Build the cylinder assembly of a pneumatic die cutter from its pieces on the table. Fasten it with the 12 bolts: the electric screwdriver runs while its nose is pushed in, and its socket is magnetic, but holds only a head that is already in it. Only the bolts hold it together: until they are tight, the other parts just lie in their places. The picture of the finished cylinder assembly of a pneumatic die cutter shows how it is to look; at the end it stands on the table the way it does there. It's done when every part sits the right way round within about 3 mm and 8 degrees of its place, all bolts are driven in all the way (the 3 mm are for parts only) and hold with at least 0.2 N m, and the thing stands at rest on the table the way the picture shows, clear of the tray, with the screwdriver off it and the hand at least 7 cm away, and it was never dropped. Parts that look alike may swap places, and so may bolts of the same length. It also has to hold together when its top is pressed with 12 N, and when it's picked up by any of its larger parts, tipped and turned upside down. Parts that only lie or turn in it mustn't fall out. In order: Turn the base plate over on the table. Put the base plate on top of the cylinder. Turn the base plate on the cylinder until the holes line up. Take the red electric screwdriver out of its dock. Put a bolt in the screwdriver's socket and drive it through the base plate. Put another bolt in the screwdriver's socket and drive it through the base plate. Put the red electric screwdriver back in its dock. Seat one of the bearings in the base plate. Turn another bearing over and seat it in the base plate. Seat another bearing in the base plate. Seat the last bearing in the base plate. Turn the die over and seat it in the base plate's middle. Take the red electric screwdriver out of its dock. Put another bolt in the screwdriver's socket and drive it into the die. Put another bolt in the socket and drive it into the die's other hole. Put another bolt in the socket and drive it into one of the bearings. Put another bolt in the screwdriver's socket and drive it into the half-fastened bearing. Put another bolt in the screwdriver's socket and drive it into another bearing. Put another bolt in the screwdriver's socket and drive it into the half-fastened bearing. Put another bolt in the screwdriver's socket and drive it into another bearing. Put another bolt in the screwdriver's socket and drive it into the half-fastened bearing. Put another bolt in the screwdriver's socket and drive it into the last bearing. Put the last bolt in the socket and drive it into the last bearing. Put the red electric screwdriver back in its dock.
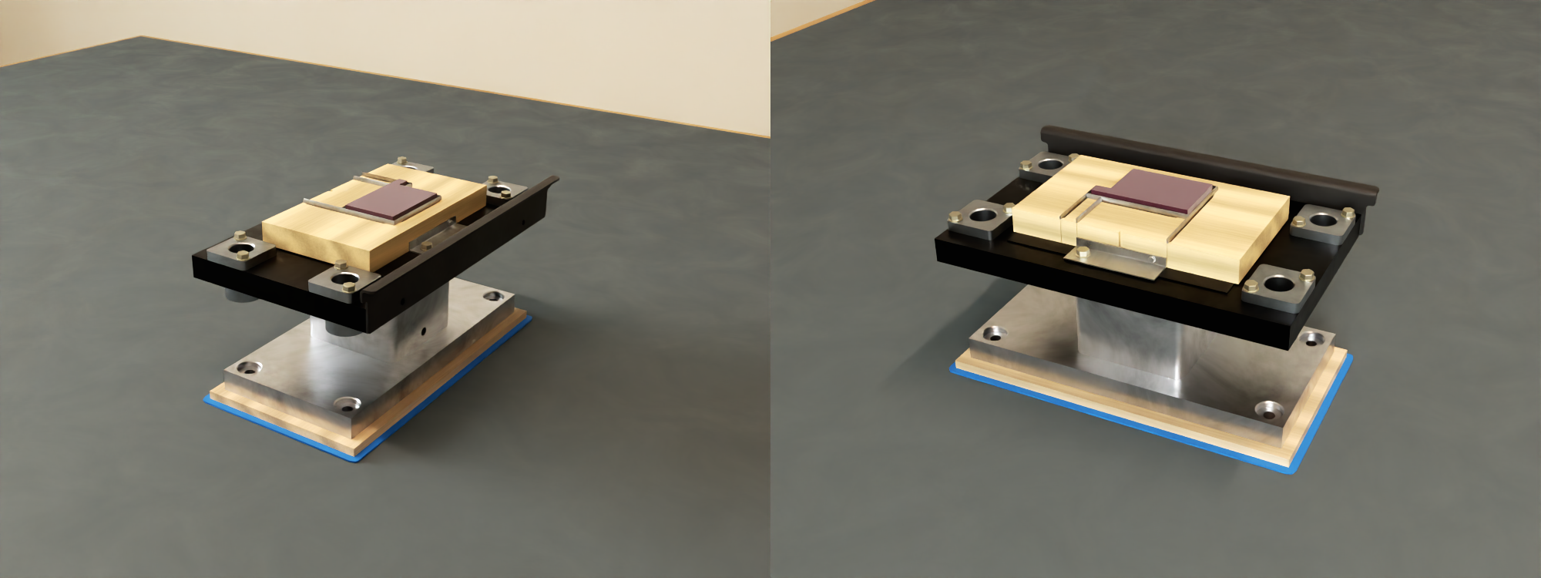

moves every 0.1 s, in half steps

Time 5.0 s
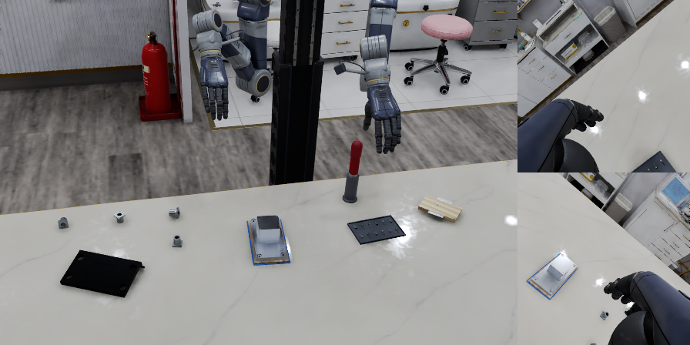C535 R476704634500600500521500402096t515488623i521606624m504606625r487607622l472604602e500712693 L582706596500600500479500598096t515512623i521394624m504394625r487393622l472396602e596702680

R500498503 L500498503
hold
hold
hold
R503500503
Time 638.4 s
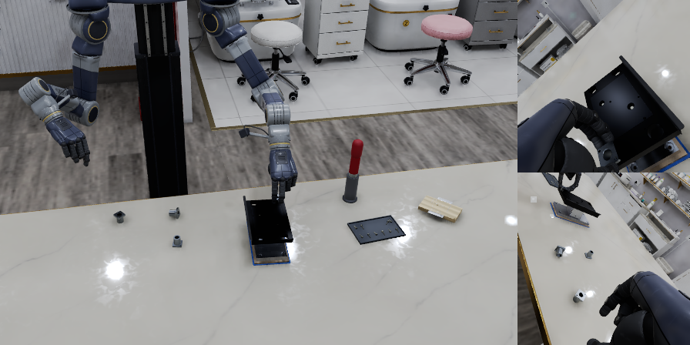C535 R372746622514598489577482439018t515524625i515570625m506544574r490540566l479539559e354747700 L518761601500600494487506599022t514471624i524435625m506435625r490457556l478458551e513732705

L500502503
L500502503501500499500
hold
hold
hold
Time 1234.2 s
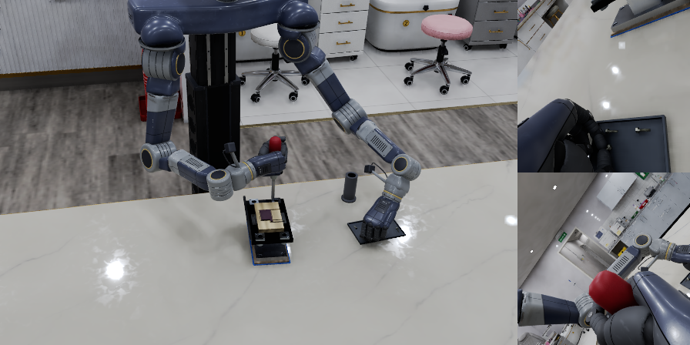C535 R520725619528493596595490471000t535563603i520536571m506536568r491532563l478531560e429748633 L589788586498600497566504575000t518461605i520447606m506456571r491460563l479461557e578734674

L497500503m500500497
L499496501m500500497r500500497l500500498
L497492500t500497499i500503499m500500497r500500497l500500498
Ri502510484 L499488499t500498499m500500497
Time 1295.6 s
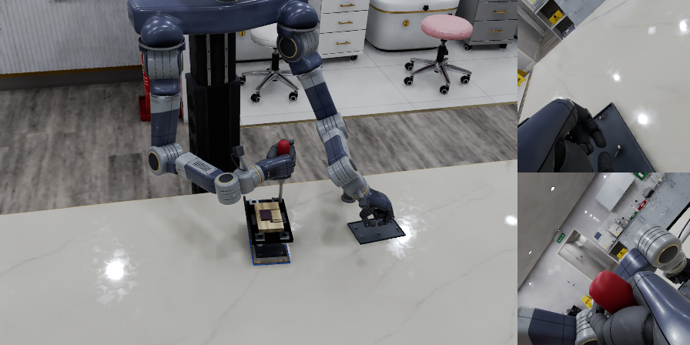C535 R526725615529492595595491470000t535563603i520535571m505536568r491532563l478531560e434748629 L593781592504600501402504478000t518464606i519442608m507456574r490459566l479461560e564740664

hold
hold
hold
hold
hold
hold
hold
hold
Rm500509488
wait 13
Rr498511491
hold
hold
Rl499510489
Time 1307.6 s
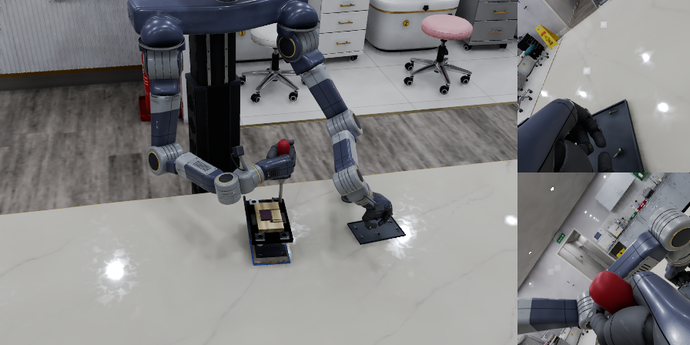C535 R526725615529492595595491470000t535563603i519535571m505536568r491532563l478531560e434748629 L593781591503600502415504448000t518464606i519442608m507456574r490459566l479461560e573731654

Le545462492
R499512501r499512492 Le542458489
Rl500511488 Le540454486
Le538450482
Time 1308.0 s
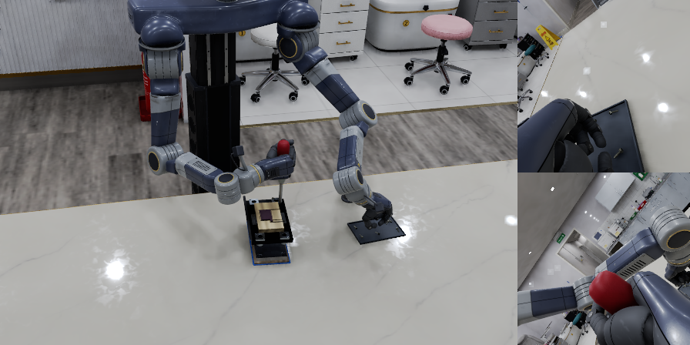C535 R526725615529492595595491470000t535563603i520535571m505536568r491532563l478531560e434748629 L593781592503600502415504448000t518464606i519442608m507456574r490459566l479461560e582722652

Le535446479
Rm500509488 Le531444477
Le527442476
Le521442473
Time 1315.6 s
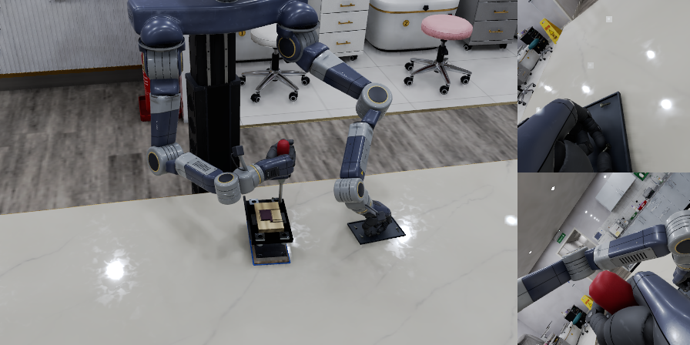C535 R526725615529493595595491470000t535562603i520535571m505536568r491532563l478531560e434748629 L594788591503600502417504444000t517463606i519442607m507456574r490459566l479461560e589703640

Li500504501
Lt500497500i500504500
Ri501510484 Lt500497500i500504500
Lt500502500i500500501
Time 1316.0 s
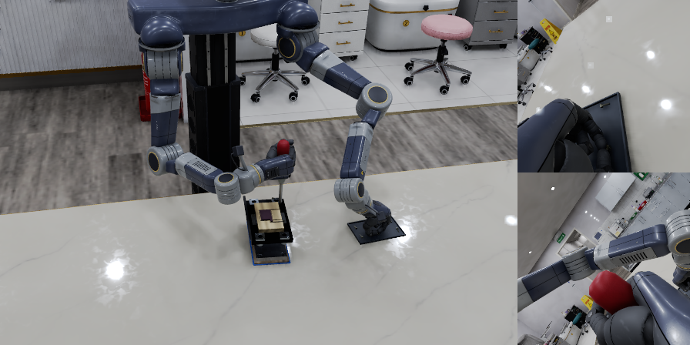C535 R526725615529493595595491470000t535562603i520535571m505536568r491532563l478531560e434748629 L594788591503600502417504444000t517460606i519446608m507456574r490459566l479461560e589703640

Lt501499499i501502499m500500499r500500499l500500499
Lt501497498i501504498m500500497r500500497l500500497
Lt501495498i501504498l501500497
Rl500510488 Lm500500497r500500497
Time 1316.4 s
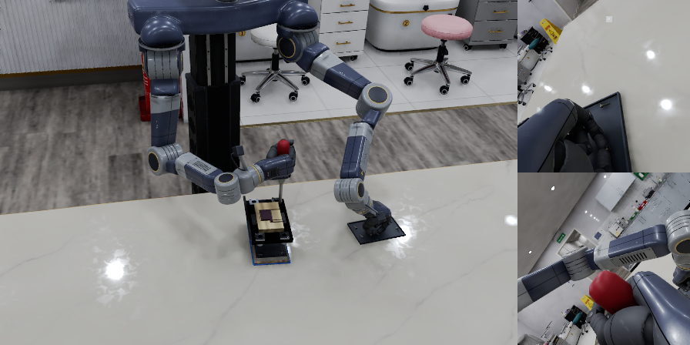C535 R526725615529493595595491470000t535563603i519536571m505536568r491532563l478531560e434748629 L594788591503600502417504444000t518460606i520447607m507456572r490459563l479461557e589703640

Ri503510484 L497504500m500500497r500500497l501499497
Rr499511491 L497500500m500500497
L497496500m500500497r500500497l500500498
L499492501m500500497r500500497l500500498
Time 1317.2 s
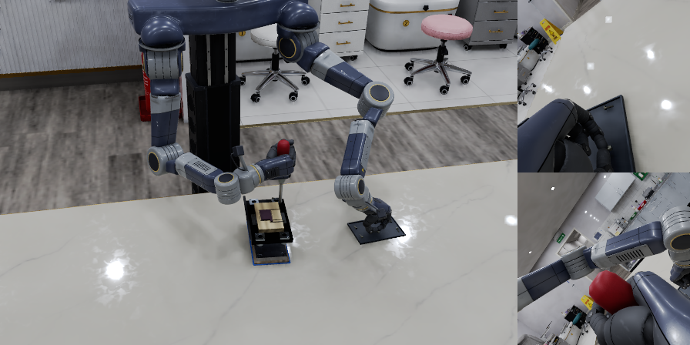C535 R526725615529493595595491470000t535563603i520535571m505536568r491532563l478531560e434748629 L593785591503600502417504444000t517460606i519447608m507456565r490459558l479459553e590702641

L500496500t501496498r499499499l500499499
Ll500499499
Li501504497m500500499r500499499
Lr500499499
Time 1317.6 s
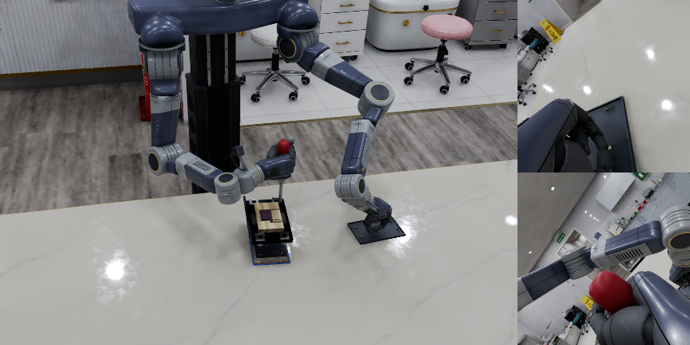C535 R526725615529493595595491470000t535563603i520535571m505536568r491532563l478531560e434748629 L594784591503600502417504444000t518460606i519448608m507455563r490458557l478458551e590702641

hold
R500510500 L497492500499500501500
R500506500 L496482499497502503500
R499502501r498512492 L487470496490508507500
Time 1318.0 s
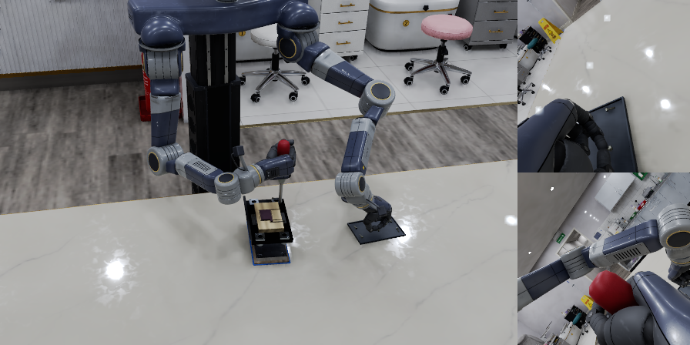C535 R526725615529492595595491470000t535563603i520535571m505536568r491532563l478531560e434748629 L593782591502600501417502444000t518460606i519447608m507455563r490457556l478458551e591701642

R499496501 L475464494482514513500
R499486501 L459466493472524523500e538480552
R500476500 L448472487462530530500
R501468490507502499500 L442478484457534534500
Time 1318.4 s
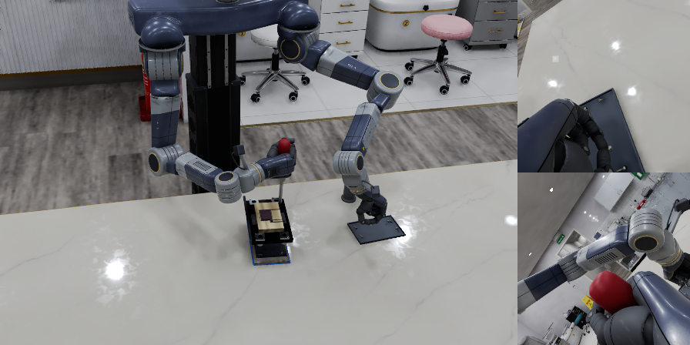C535 R526723614529490595595492470000t535563603i520535571m505536568r490532563l478531560e434749629 L585776587485597482411479461000t518460606i519447608m507455563r490457556l478458551e599698653

R506468477511506500500 L442480481455536534500
R514478455516510501500 L442484481455536534500e517518585
R524486434520512503500 L442486484457534534500
R527490419524514504500 L442486481457536534500
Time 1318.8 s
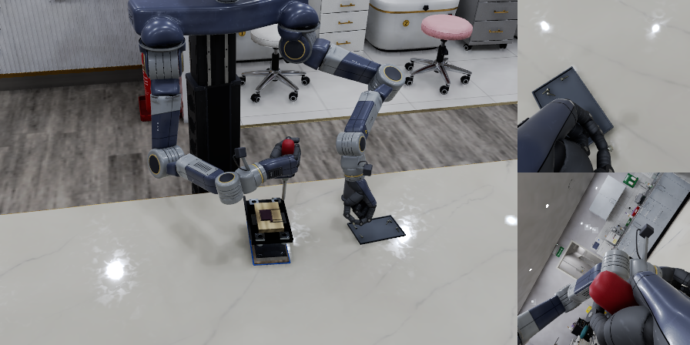C535 R530717605535480592593497464000t535563603i520535571m505536568r490532563l478531560e436747623 L571771583454580461414449496000t518460606i519447608m507455563r490457556l478458551e603701671

R527492414525516503500i502510484 L441488477456536535500e491534568
R530492411525518503500 L439486476453536535500
R533492411527518504500r499511492 L438486477453536535500
R528492415527518504500l500511488 L442488479459534532500t500496498
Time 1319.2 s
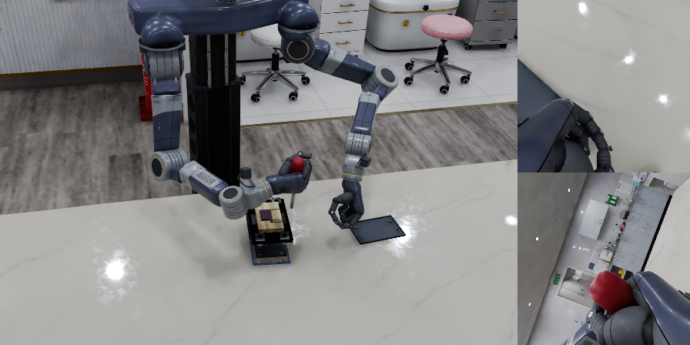C535 R537715585546463581588508454000t535563603i520535571m505536568r490532563l478531560e440744614 L557767577425549456435434538000t518460606i519448607m507455563r490457556l478458551e600709684

R524490419525518506500 L452492477463528528500
R527488417525516506500 L465494482470520521500e473544504
R530488411527518504500 L476496490480514514500
R528490412527518504500e520476460 L487498496490508507500
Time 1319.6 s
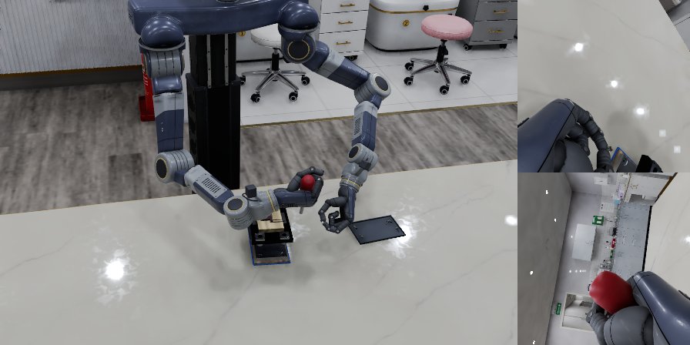C535 R544713565556449565581521446000t535563603i520536571m505536568r491532563l478531560e444740607 L548764573412526461454436561000t518460606i519448607m507455563r490457556l478458551e595717685

R524490417525516506500
R524488414525518506500
R528488410527518504500
R528490421525516506500
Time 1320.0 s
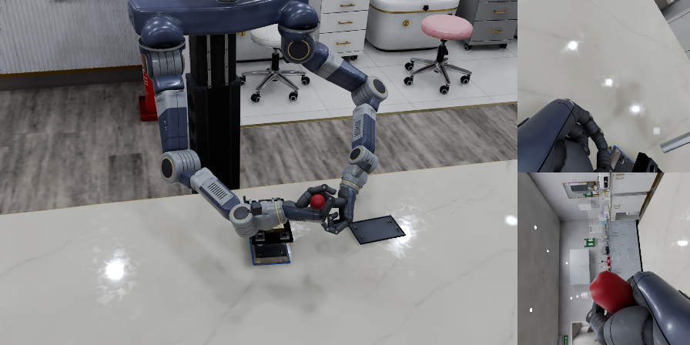C535 R550711544565440547574534442000t535563603i520536571m505536568r491532563l478531560e450734599 L548764573411525462455436563000t518460606i519448607m507455563r490457556l478458551e594718686

R526490438521514504500
R518492456516512504500
R513492470510508504500r500511491 L496498501
R504494484506504503500
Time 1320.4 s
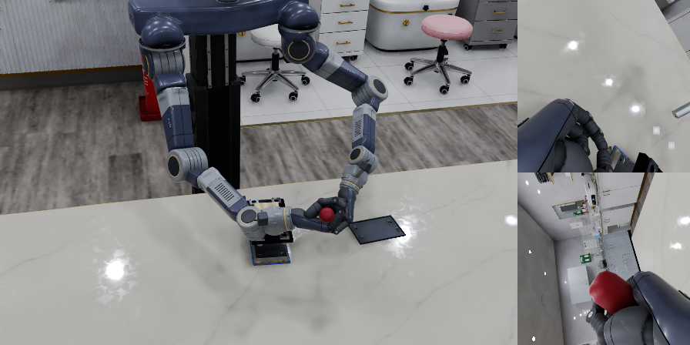C535 R555710533570436533568544441000t535563603i520536571m505536568r491532563l478531560e455730595 L548764573411525462455436563000t518460606i519448607m507455563r490457556l478458551e594718686

hold
hold
hold
hold
Rm501509488r499512492 Lt500495497i501505496
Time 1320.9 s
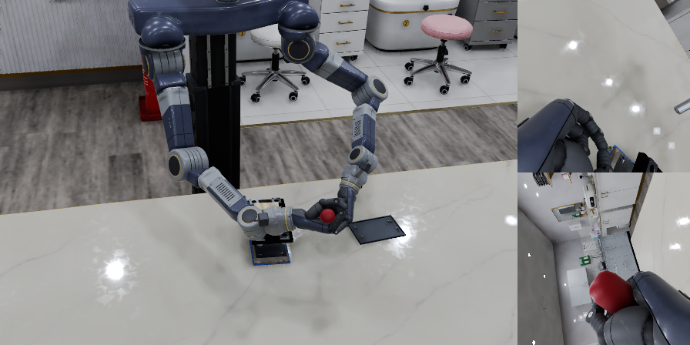C535 R556710532570436532568544441000t535563603i520536571m505536568r491532563l478531560e455729595 L548764573411525462455436563000t518460606i519448607m507455563r490457556l478458551e594718686

Lt501490494i502510493m500500501r500500501
Lt502485491i503514490
Rm500509488r498511492 Lr500499500
Li503515489
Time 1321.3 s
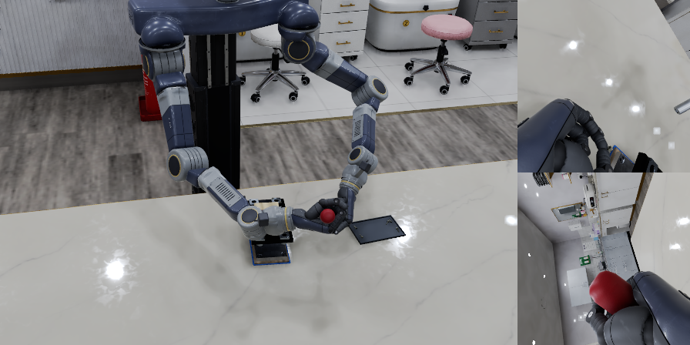C535 R556710532570436532568544441000t535563603i520536571m506536568r491532563l478531560e455729595 L548764573411525462455436563000t517459606i519448607m507455564r490457557l478458551e594718686

Lt502485490m500500499
Lr500500499
hold
Rl499510488
hold
Ri501510483
hold
Rm500509488
hold
hold
Ri502510484
Rr499511491
Ri503510484l500511488
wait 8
Rr499512492
hold
hold
Lt503485491
hold
hold
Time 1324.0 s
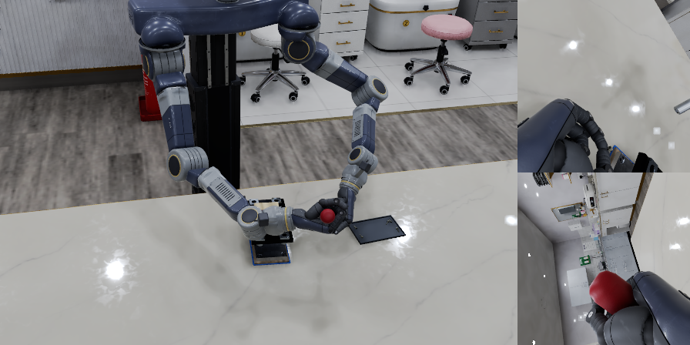C535 R556710532570436532568544441000t535563603i520535571m506536568r491532563l478531560e455729595 L548764573411525462455436563000t517459606i519448608m507455563r490457556l478458551e594718686

hold
R497498506500498500500
R497500511500496497500 L496498501500502503500
R496508521497494494500 L496496499504506507500
R494518531496490490500 L496492493507508513500
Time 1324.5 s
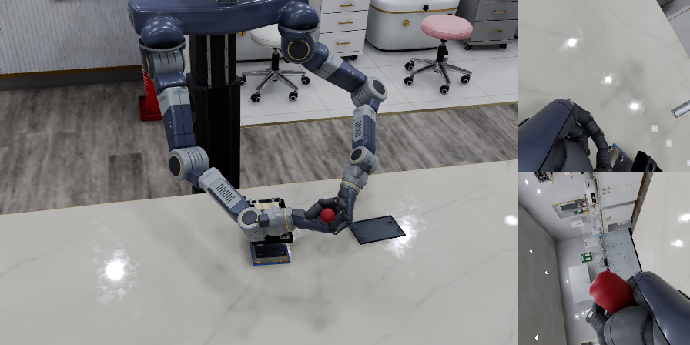C535 R555711534567435535570542443000t535563603i520535571m506536568r491532563l478531560e455730595 L547764573410523464458434563000t517459606i519448607m507455563r490457556l478458551e594719685

R496526538494486489500 L499490490507510516500
R497528542496486487500 L497492492507512516500
R497526540496488490500 L497492494504510513500
R496520533496492493500 L497494497503506508500
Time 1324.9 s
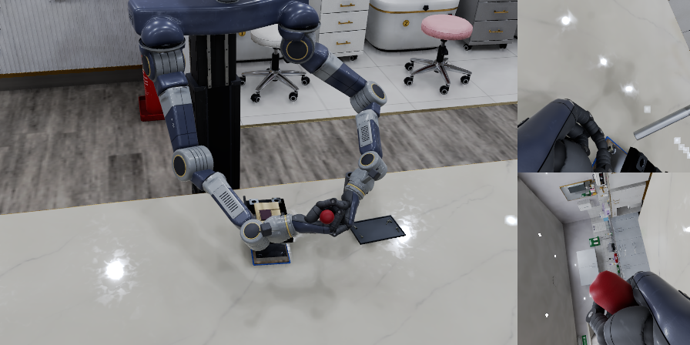C535 R555717543558431543579534449000t535563603i520535571m506536568r491532563l478531560e458730597 L547762571405514472471427562000t517459606i519448607m507455563r490457556l478458551e592721680

R494510523 L497496500
R494506514499498499500
R497500508
R499498504
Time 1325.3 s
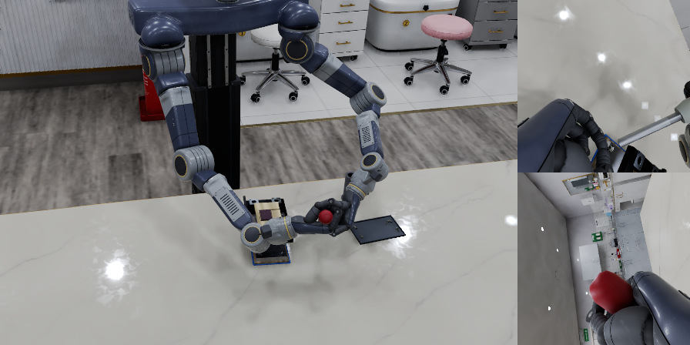C535 R554719546556430545580532450000t535563603i520535571m506536568r491532563l478531560e459731598 L547762571404513473473426562000t517459606i519448607m507455563r490457556l478458551e592721679

hold
Ri501510483m499509488
hold
hold
Rm500509488
hold
Ri502510484
hold
Ri503510484
hold
hold
hold
Rm501509488
hold
hold
hold
hold
Rm500509488
hold
hold
hold
hold
hold
Rr499511491
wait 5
Ri502510483
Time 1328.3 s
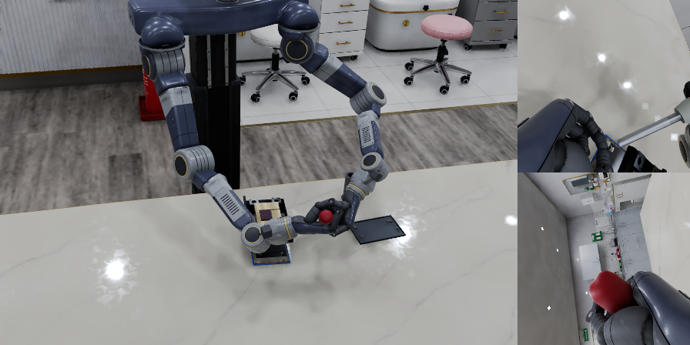C535 R554719546556430545580532450000t535563603i520535571m506536568r491532563l478531560e459731598 L547762571405513473473427562000t517459606i519448607m507455563r490457556l478458551e592721679

L499496499
L500494497
L500490494
L500490494
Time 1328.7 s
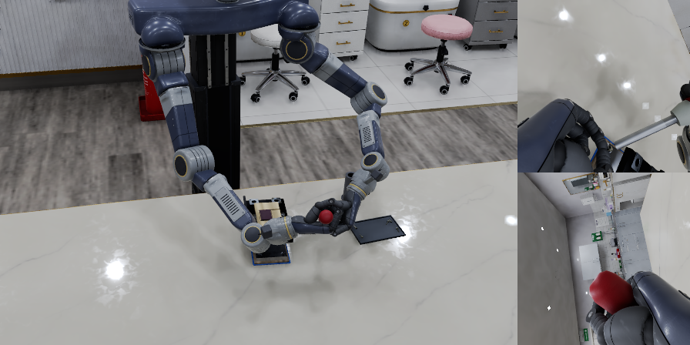C535 R554719546556430545580532450000t535562603i520535571m506536568r491532563l478531560e459731598 L547761570405513473473427562000t517459606i519448607m507455563r490457556l478458551e593720678

L499492496
Ri501510484m499509488r499512492 L499494496
hold
L497496500
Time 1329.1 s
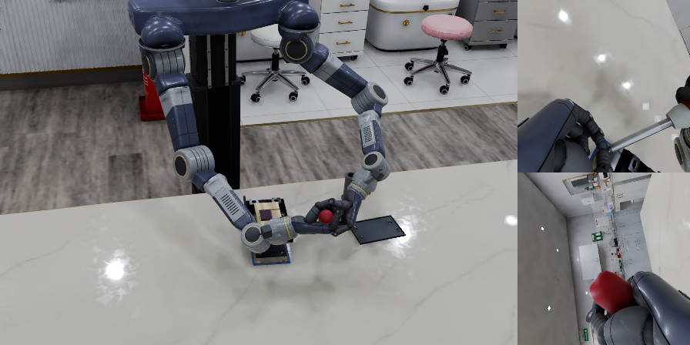C535 R554719546556430545580532450000t535563603i519535571m505536568r491532563l478531560e459731598 L548760569405513473473426562000t517459606i519448607m507455563r490457556l478458551e593720677

Rm500509488 L497496500
hold
Ri502510484 L499498501
hold
hold
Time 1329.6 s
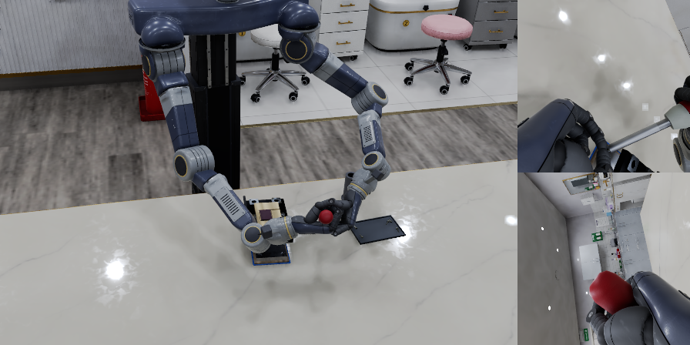C535 R554719546556430545580532450000t535563603i519535571m505536568r491532563l478531560e459731598 L548759569405513473473427562000t517459606i519448607m507455563r490457556l478458551e593720677

Ri503510484
hold
Lt503488493i503513491
Lt502491495i502510493m500500501
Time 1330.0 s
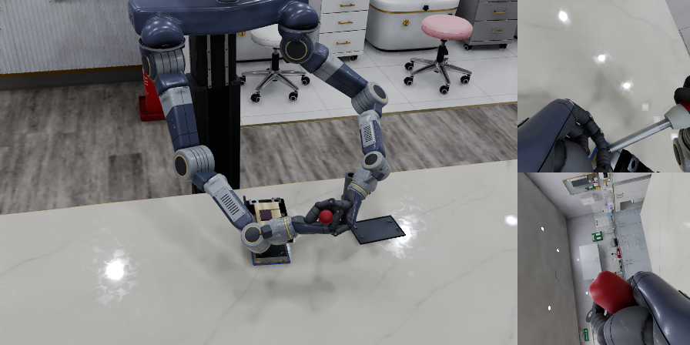C535 R554719546556430545580532450000t535563603i520535571m505536568r491532563l478531560e459731598 L548759569405513473473427562000t517459606i519448608m507455563r490457556l478458551e593720677

Rm501509488 Lt502494496i501507495m500500502r500501501l501501501
Lt502497498i501504497m500501503r500501503l501501502
Lt502498499i501503498m500501504r500501504l501501503
Lt501498499m500501504r500501504l500501503
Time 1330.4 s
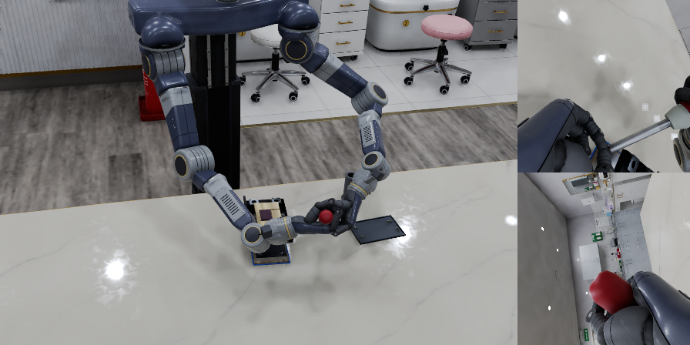C535 R554719546556430545580532450000t535563603i520535571m506536568r491532563l478531560e459731598 L548759569405513473473427562000t518459606i519448608m507456566r490458560l479459554e593720677

Lm500500504l500501503
Rm500509488
Lr500500501
hold
hold
hold
Ri502510483
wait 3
Lt500497499i501504497
Rr498511491
Li500504497
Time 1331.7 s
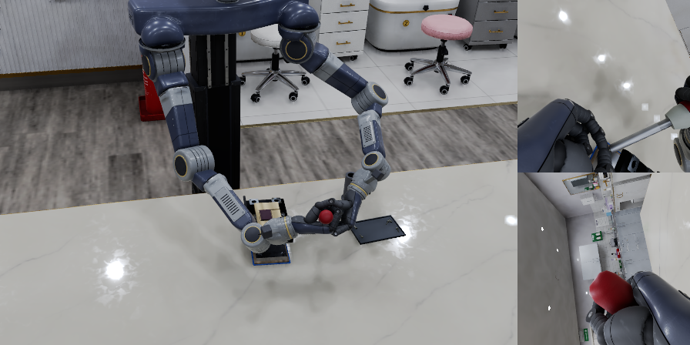C535 R554719546556430545580532450000t535562603i520535571m506536568r491532563l478531560e459731598 L548759569405513473473427562000t518459606i520448608m507456570r490459562l479460556e593720677

hold
Ri501510484 Li500505497
Li501504497
hold
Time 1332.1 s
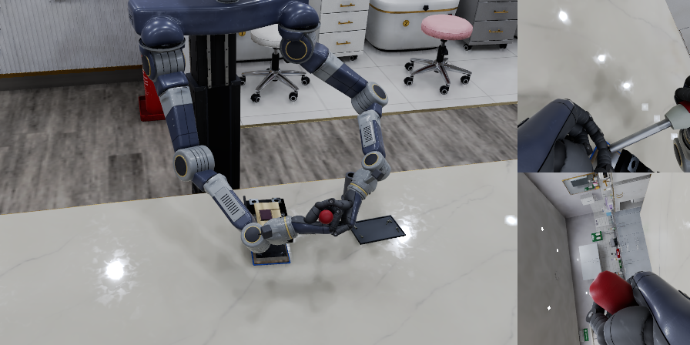C535 R554719546556430545580532450000t535563603i519535571m506536568r490532563l478531560e459731598 L548759569405513473473427562000t518460606i519448608m507456570r490459562l479460556e593720677

hold
Rm499509488r499512492
Ri502510484
Lt500497499
Rm500509488
hold
Ri503510484
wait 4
Rm501509488
Lt500499499i501502498
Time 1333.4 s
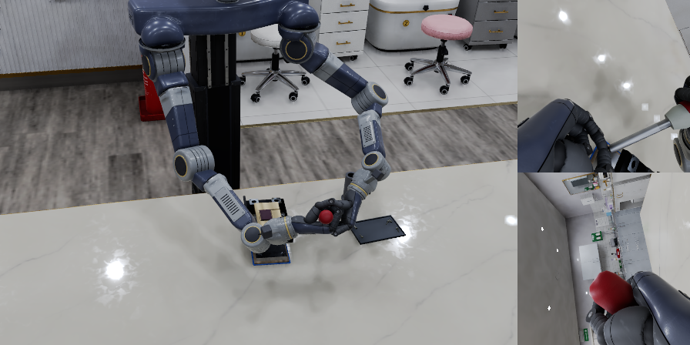C535 R554719546556430545580532450000t535562603i520535571m505536568r491532563l478531560e459731598 L548759569405513473473427562000t518459606i519448608m507456570r490459562l479460556e593720677

Lt500499500i500501500
Lt500502500i500499500
Lt500503500i499497500
Lt500505500i499495500
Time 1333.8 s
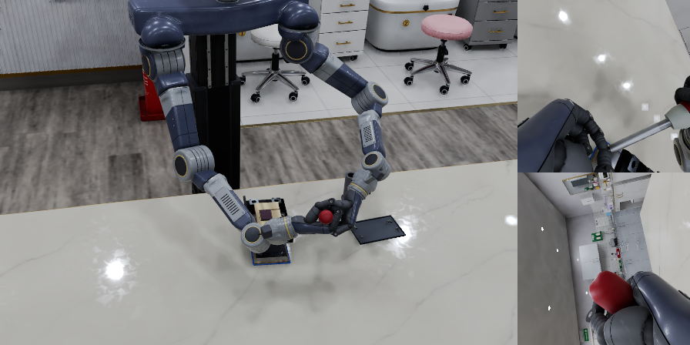C535 R554719546556430545580532450000t535562603i520536571m506536568r491532563l478531560e459731598 L548759569405513473473427562000t518461606i519447608m507456570r490459562l479460556e593720677

Rm500509488 Lt500507500i499492500m500500501r500500501l500500501
Ri502510483 Lm500500502r500500502l500500502
Rr499511491 Lr500501503
Lm499500503l500500502
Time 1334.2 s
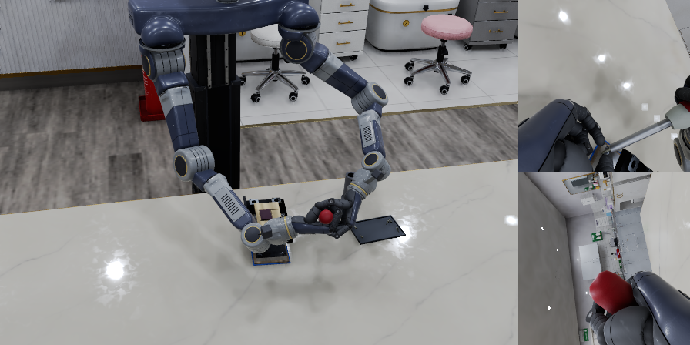C535 R554719546556430545580532450000t535562603i520535571m506536568r491532563l478531560e459731598 L548759569405513473473427562005t518467606i518439608m507456571r490459564l479460558e593720677

hold
Lr500500501
Lm500500501l500501501
R497496500
R499494499r499512492
R497490497 L497500503
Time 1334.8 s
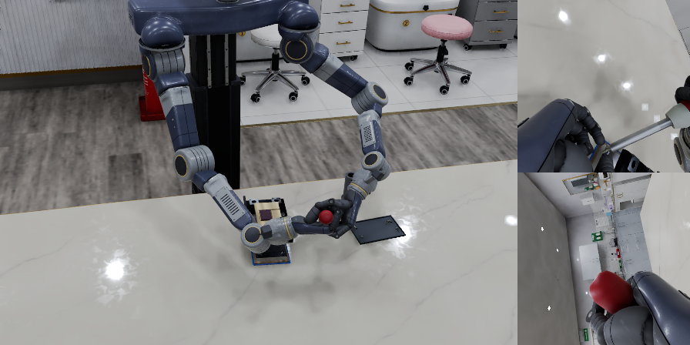C535 R554719545556430545580532450000t535562603i520535571m506536568r491532563l478531560e459730598 L548759569405513473473427562005t518468606i518438608m506457574r490460566l478461560e593720677

R493484496499498501500 L497502506
R486478500493498501500i501510483 L499504510499502499500
R475474508483496503500e475500489 L500504511496504496500
R462474524475494506500 L500502508490510490500
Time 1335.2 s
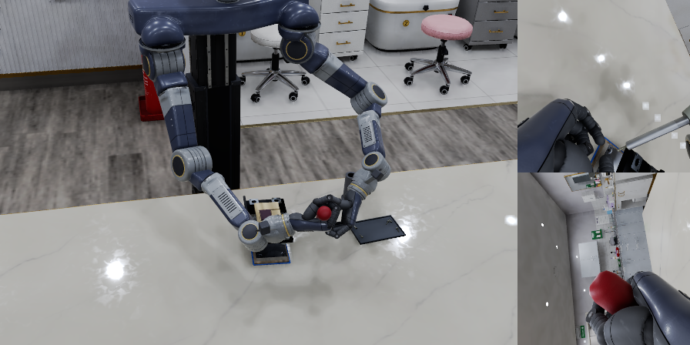C535 R552716546556434550581530450000t535563603i519535571m506536568r491532563l478531560e456731597 L548761570404514474472428563005t518468606i518438608m506457574r490460566l478461560e593720679

R450474541465492507500 L499498504482518482500
R442472555456490507500 L500492500475524474500e501494484
R436468563452486508500i502510484m499509488 L503486497470530470500
R436470566450484507500 L503482494468532467500
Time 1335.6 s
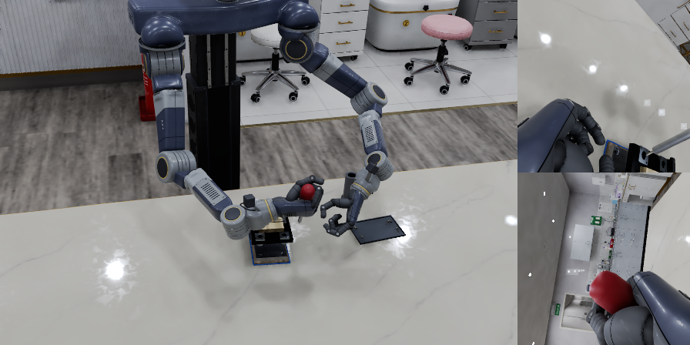C535 R540711557555455571583519448000t535563603i519535571m505536568r491532563l478531560e445735599 L549760571405527488474445580005t518468606i518438608m506457574r490460566l478461560e593720677

R440478565453482501500 L501482496466534466500
R449490565458478494500i503510484 L501482496466534466500
R457506565462472490500m500509488e487498493 L500482497466532466500
R466518559469472489500 L501482499466532466500e509486486
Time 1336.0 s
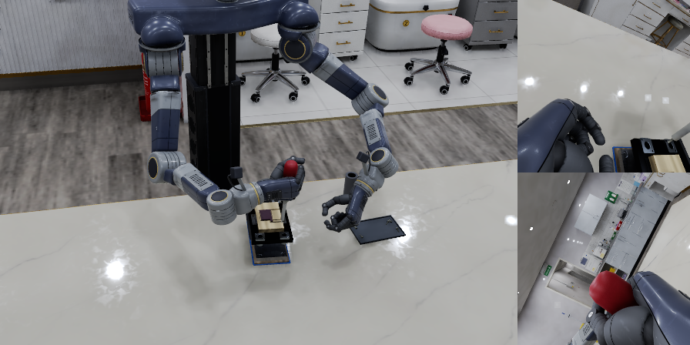C535 R529710572541480589591502458000t535563603i520535571m505536568r491532563l478531560e439736600 L549757570413550501486473595005t518468606i518438608m506457574r490460566l478461560e593719673

R474524545477476489500 L499482499465534465500
R483526531483484491500 L497482497465534465500
R490526518490490496500 L497484497466532466500
R496522510m501509488 L499482496466532466500
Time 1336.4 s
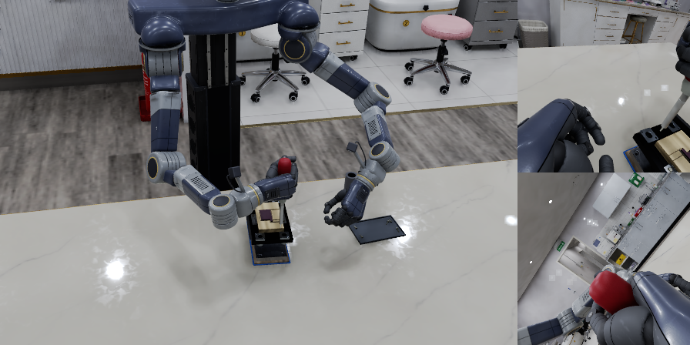C535 R525716579529489595595492470000t535562603i520535571m505536568r491532563l478531560e439736600 L550755569430571505507500600005t518468606i518438608m506457574r490460566l478461560e594717671

R499514504 L499482499466534466500e506488486
R497508503 L497484500468534465500
R499502501497500500500 L499484501466532466500
L499484501466532466500
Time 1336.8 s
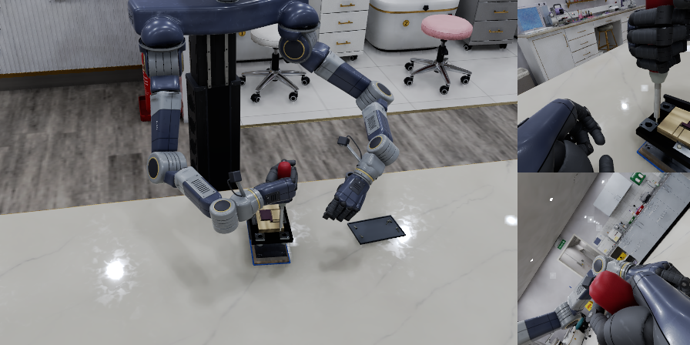C535 R525719579529489595595492471000t535562603i520535571m506536568r491532563l478531560e439736600 L551752568452588499535520592005t518468606i518438608m506457574r490460566l478461560e595715669

L499486501466532466500
L497486503468532467500e506490494
L497488503472530472500
L499490501476524476500
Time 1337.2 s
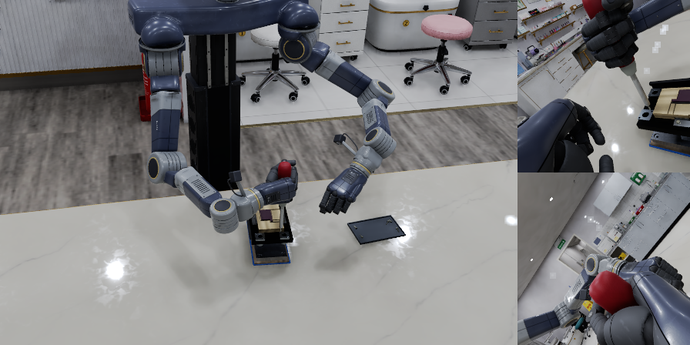C535 R525719579529489595595492471000t535562603i520535571m506536568r491532563l478531560e439736600 L552749568472595486561529574005t518468606i518438608m506457574r490460566l478461560e596713669

L499492501483516483500
R497498503m500509488 L499494501492508491500
Rl499510488
hold
